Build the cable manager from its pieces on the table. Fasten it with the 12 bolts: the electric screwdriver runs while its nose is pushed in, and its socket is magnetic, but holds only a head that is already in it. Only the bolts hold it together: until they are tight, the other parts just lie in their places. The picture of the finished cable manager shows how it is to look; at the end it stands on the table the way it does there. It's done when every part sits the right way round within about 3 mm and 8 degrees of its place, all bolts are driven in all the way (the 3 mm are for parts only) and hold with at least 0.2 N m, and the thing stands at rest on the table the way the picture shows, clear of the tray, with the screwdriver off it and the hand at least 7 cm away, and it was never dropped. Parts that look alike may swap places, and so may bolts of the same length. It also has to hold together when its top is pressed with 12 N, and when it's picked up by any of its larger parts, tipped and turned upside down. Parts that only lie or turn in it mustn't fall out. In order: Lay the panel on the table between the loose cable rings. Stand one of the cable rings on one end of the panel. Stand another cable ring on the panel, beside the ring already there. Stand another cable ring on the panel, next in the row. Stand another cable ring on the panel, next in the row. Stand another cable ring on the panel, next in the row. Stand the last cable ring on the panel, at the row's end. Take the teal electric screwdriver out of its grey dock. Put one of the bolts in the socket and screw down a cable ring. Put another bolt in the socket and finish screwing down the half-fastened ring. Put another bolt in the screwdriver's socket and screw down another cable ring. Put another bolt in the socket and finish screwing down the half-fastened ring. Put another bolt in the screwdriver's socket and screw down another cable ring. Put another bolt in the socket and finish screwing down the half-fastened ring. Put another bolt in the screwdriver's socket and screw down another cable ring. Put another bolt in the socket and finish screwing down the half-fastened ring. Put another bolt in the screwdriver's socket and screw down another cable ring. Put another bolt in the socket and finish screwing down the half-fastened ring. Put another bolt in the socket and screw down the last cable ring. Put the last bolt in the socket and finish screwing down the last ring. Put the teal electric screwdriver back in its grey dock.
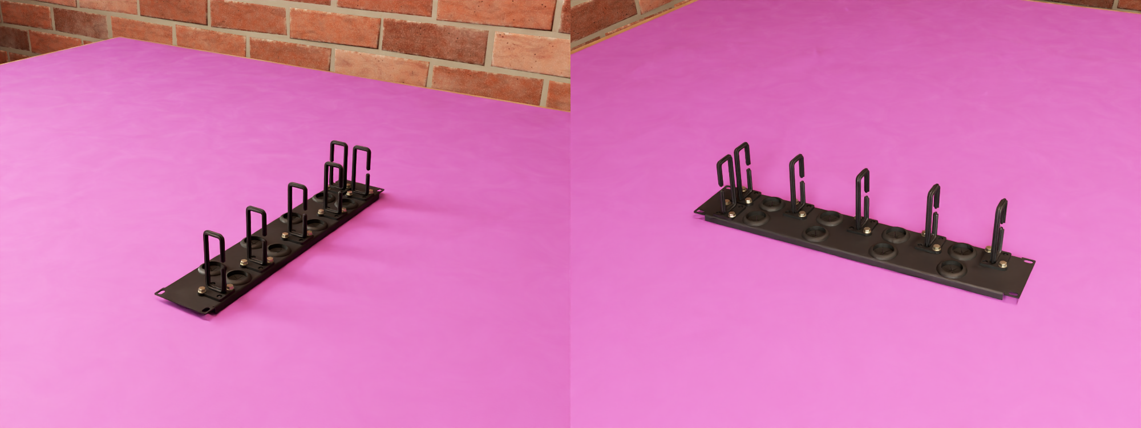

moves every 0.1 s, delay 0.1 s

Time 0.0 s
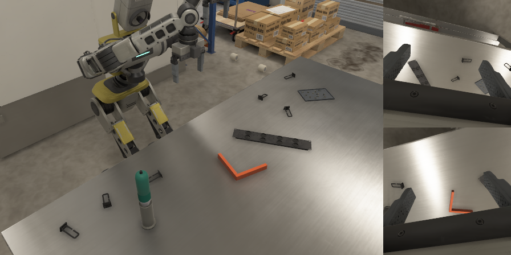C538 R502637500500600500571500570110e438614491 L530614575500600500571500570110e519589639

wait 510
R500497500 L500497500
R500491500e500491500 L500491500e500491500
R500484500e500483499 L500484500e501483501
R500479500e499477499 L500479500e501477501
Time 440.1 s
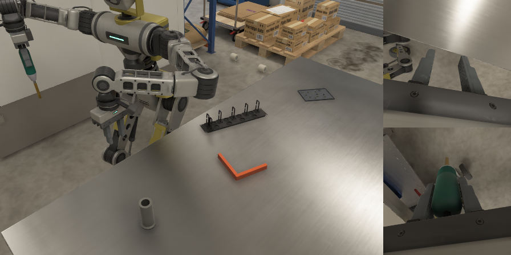C538 R348636523500600500450500587036e321602585 L441664443500600500435500424039e513619456

R504499492500498500500 L511500499500498501500 B500500459
R504499491500497500500 L512500499500497500500 B500500465
R504499489500497501500 L512500499500497500500 B500500472
R504498489500497501500 L512500499500497500500 B499500479
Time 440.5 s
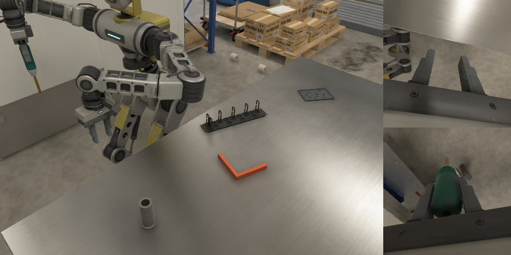C538 R345636531500600500457500590036e324601597 L431664444500600500429500429039e503618450

R504498490500497500500 L513500498500497500500 B499500485
R504499490499497500500 L513500498500497500500 B500500492
R504499489499497500500 L513500499500497500500
R504499490500498500500 L512500499500497500500
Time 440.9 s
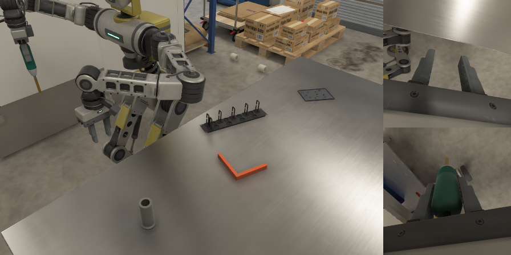C538 R345636531500600500457500590036e326600598 L432664444499600500430500429039e503618449

R503499494500498500500 L509500499
R501499497500499500500
L501500500
hold
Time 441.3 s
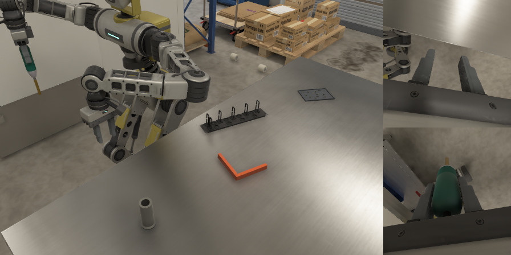C538 R346636528500600500455500589036e326599595 L435664444499600500431500427039e507618450

R501499500 L501500500
hold
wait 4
B496500500
B488500499
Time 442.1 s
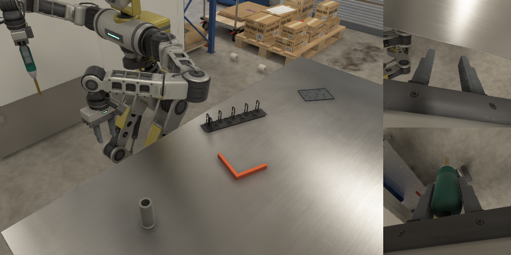C538 R346636528500600500455500589036e326599595 L435664444500600500431500427039e507618450

L500499501 B477500499
R501498502 B468500498
L500499501 B459500498
R500498502 B452500497
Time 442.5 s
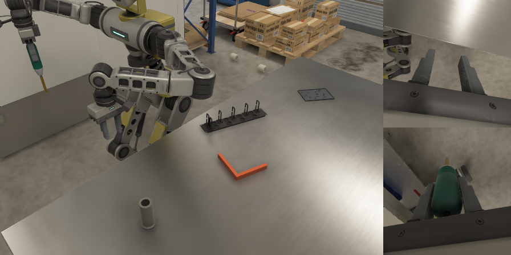C538 R352636535500600500455500589036e332599602 L441664450500600500431500428039e512618456

L500500501 B446500497
L499500501 B441500497
R500499501 L499500500500501500500 B436500496
R500499501500501500500 B433501496
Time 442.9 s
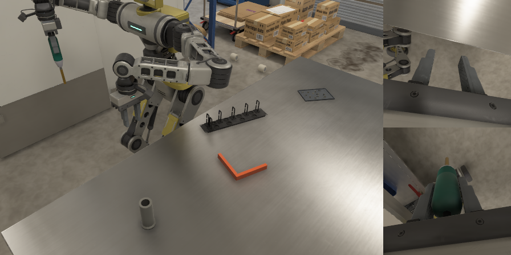C538 R367636553500600500456500590036e348600620 L455664467500600500430500428039e527618473

B432501496
B432500496
B434500496
B437500497
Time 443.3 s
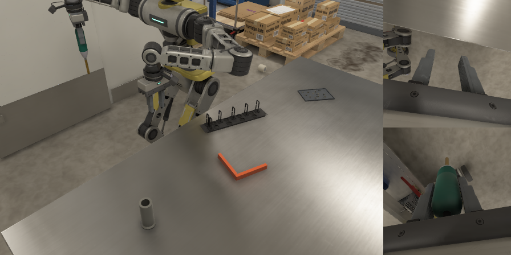C538 R388636576500600500458500591036e370600643 L474664489500600500429500430039e546618493

B440500497
B445500497
B452500497
R500499499 B460500498
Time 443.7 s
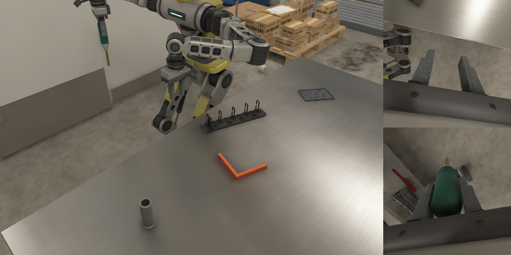C538 R404636594500600500459500591036e389600663 L490664506500600500428500430039e564618512

L500501499 B469500498
R500499498 L501500499 B478500498
R500499498500499500500 B487500499
L501500500500499500500
